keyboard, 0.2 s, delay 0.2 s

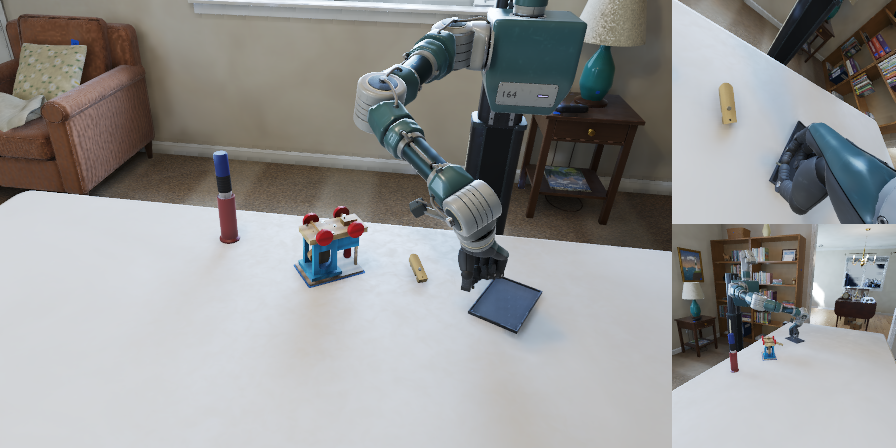R 264 622 805, -3 98 -18, 55 17 82, 0, tips 17 40 106, 19 53 108, 7 43 70, -10 41 62, -22 40 56. Base. Camera 662, 1 51 86, 100 -1 0

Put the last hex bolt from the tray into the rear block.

> a11 r2 w9 k3 e11 l1
